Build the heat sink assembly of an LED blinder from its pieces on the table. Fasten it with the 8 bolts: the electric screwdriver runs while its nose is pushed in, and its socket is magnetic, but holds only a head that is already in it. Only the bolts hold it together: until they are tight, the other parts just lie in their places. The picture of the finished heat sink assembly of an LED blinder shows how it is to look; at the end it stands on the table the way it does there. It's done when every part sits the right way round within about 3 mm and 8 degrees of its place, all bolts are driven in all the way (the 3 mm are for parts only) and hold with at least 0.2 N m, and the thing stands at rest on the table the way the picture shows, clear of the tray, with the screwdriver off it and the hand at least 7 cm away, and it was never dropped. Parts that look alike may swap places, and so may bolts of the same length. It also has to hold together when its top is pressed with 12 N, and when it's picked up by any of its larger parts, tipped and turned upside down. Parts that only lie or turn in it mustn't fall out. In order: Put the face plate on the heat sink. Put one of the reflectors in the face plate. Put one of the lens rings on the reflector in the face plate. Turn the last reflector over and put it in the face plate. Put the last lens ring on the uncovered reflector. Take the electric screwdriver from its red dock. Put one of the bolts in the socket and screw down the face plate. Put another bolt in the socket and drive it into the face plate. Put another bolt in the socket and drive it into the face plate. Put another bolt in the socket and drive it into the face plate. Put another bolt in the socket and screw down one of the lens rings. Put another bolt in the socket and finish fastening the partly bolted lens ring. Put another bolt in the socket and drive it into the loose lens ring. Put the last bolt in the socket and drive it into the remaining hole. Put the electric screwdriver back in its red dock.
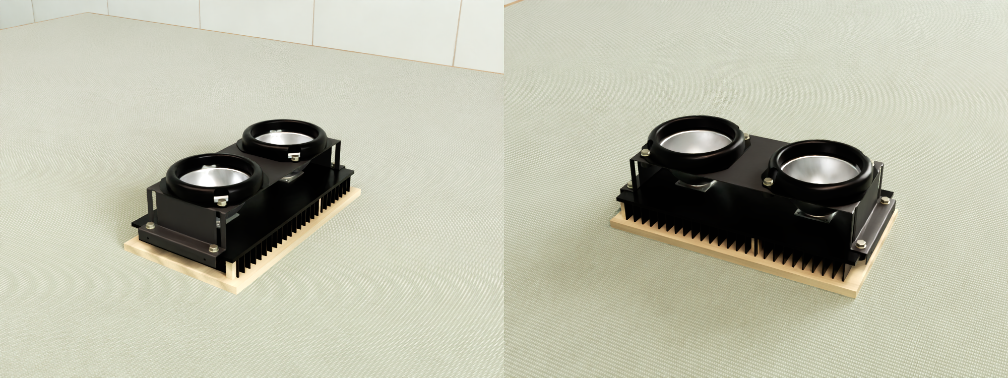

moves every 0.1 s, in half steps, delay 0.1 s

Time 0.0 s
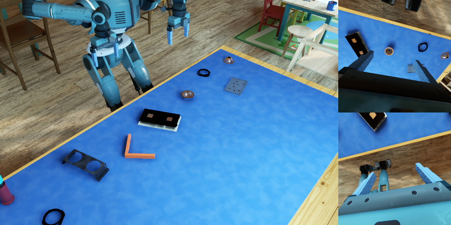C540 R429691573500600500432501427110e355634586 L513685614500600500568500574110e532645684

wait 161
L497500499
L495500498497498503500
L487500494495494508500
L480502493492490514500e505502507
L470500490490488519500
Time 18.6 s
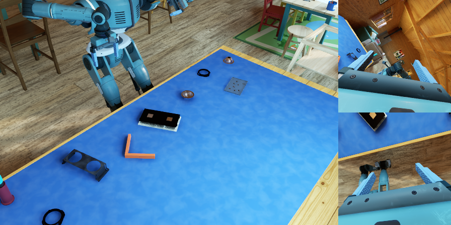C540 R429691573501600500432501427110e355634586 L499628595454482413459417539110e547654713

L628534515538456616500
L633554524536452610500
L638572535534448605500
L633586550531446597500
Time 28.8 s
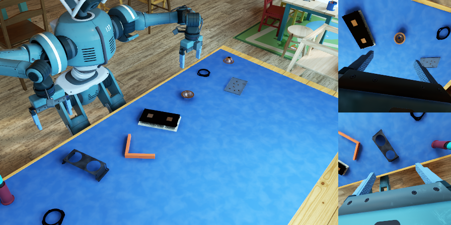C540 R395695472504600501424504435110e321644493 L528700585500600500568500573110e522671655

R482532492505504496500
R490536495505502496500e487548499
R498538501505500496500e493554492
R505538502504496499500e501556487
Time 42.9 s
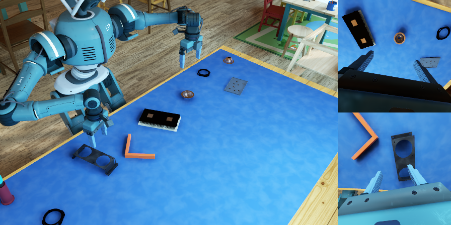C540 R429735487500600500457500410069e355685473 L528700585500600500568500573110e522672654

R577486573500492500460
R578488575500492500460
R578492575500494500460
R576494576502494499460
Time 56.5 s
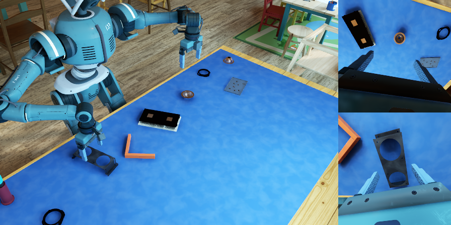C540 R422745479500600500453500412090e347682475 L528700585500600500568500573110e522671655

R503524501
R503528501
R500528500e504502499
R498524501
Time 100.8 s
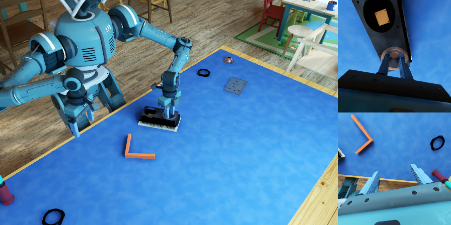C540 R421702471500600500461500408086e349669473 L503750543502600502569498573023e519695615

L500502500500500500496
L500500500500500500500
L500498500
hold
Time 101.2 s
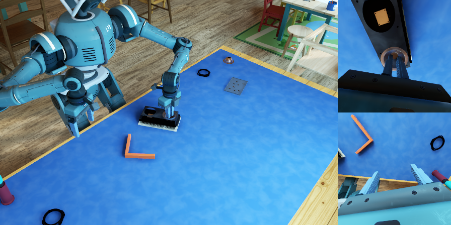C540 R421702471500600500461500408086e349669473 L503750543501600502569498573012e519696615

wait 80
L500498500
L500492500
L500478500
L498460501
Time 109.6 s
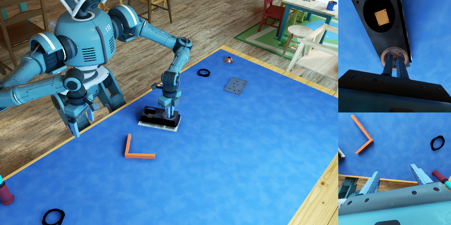C540 R421702471500600500461500408086e349669473 L503750543501600502569498572012e520695615

L507450519500498500500
L521446543500494500540
L533454569500490500540
L540466581500490500540
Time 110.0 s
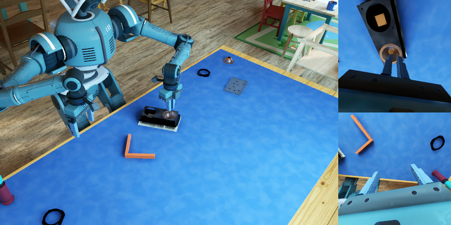C540 R421703471500600500461500408086e349669473 L505740548502600502567498574018e522692619

L543478590500490500540
L545486594500488500540
L545490594500488500540
L544492592501490502536
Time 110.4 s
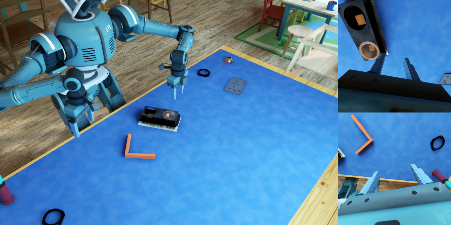C540 R421702471500600500461500408086e349669473 L514734566502600501561498579054e523688639

L543494590501490502500e483468594
L543498590500488500500
L543498590500488500500
L542500591500488500500
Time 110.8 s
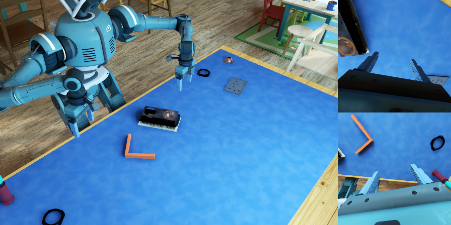C540 R421703471500600500461500408086e349670473 L523733585501600501555499584090e520682659

L543502590500488500500
L543504589500488500500
L543506589500488500500
L542508591500490500500
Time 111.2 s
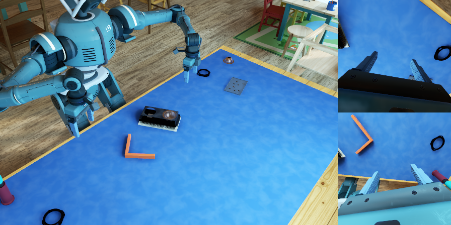C540 R421702471500600500461500408086e349669473 L532733604501600500547499588090e511676676

L542508593500490500500
L543510590500488500500
L543514589500488500500
L543518589500488500500
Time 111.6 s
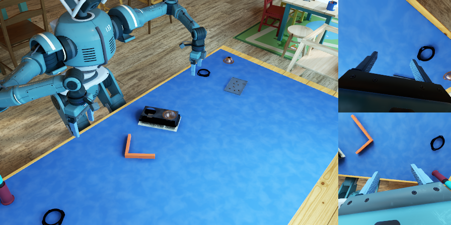C540 R421702471500600500461500408086e349669473 L540735621501600500541500591090e503669687

L543520589500490500500
L545522588500490500500
L543528584502490499500
L538536577502490499500
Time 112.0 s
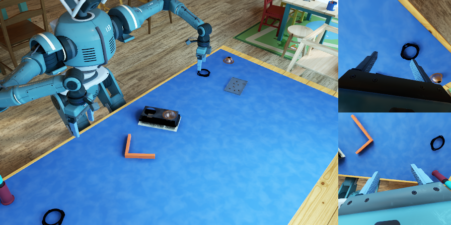C540 R421702471500600500461500408086e349669473 L550739642500600500533500594090e497665691

L529542558500492500500
L517542534
L506536515
L501524504
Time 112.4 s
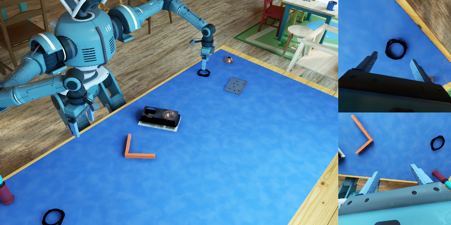C540 R421702471500600500461500408086e349669473 L557747654500600500528500596090e497665691

L498512501
L500504500
hold
hold
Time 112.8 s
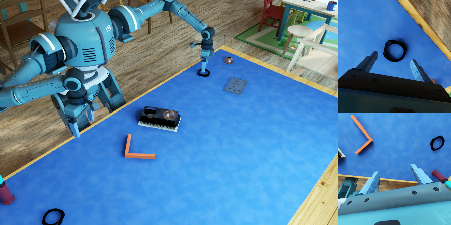C540 R421702471500600500461500408086e349669473 L557751655500600500528500596090e498665691

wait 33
L500502500
L497506499
L496512500500502500500
L496522500500506500500
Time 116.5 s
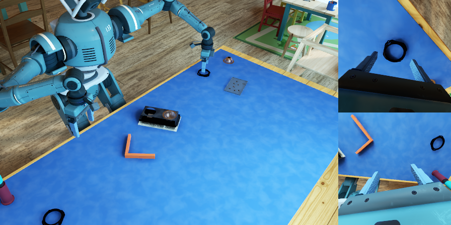C540 R421702471500600500461500408086e349669473 L556751655500600500528500596090e498665691

L497530499500506500500
L498534501500504500500
L498532501
L500524500500502500500
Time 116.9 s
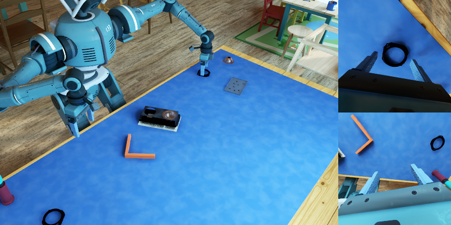C540 R421702471500600500461500408086e349669473 L556757655500600500531500595090e499667690

L500516500
L501508502
hold
hold
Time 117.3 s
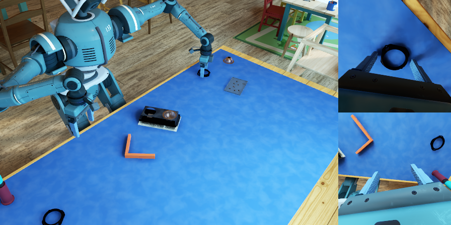C540 R421702471500600500461500408086e349669473 L556761655500600500532500595090e500668689

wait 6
L500500500500500500460
L500500500500500500460
L500500500500500500460
L500500500500500500460
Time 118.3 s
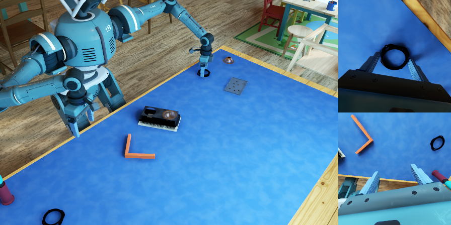C540 R421702471500600500461500408086e349669473 L556760655500600500532500595075e500668689

L500500500500500500490
L500500500500500500490
L500500500500500500490
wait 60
L500496500
L500488500
L500472500
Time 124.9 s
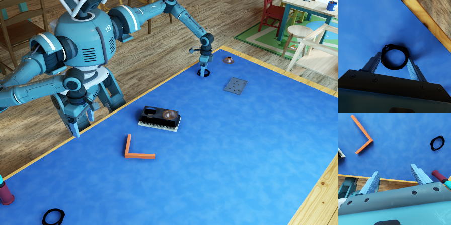C540 R421702471500600500461500408086e349669473 L556760655500600500532500595072e500668689

L499458498
L493444481
L482436460
L472442438500498500500
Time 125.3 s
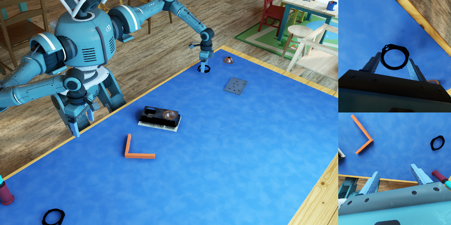C540 R421702471500600500461500408086e349669473 L555752654500600500532500595072e498665691

L465454421
L461468410501498502500
L458474409
L457476410500498500500
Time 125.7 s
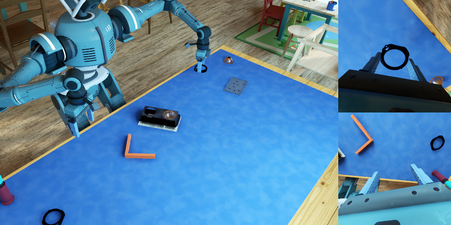C540 R421702471500600500461500408086e349669473 L547741636500600500530500595072e499665690

L457478410
L457480410498498501500
L457484410
L456484408501498502500e543528449
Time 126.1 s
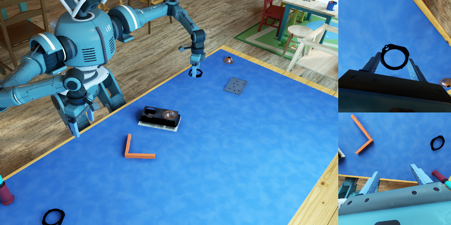C540 R421702471500600500461500408086e349669473 L538737617500600500529500596072e505671685

L458484407
L460486406500498500500
L458490407e541530428
L458490407498498501500
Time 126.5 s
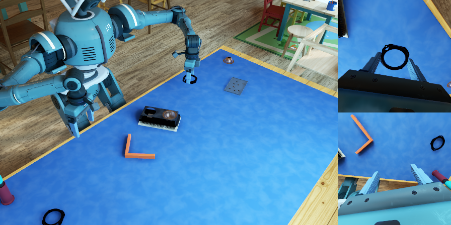C540 R421703471500600500461500408086e349669473 L529734597500600500527500596072e513677672

L457492405
L456496408500498500500
L454496408500498500500
L454500408
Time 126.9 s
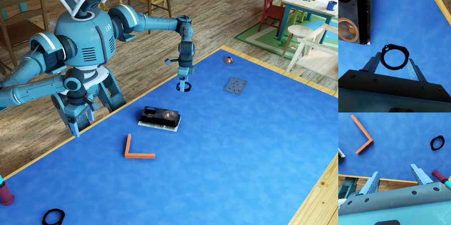C540 R421702471500600500461500408086e349669473 L521732580500600500526500596072e521683654

L455504406498498501500
L455510406e506514399
L455512406500498500500
L460520413
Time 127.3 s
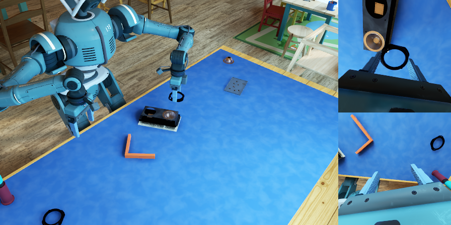C540 R421703471500600500461500408086e349669473 L510734558500600500525500597072e523688634

L465530421
L474538444
L484540470
L494532490
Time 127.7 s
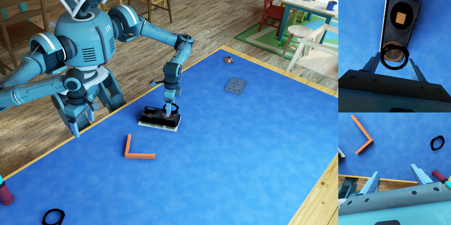C540 R421702471500600500461500408086e349669473 L504739544499600501524499597072e521692616

L497522499
L500510500
hold
L500500500500498500500
